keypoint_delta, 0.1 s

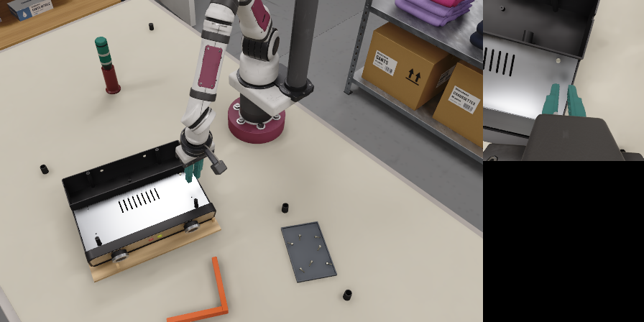R -110 878 701, -13 98 16, 81 1 59, 12. Camera 970, 1 76 65, 100 -1 0

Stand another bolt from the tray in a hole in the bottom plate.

R533506498533505457527505464
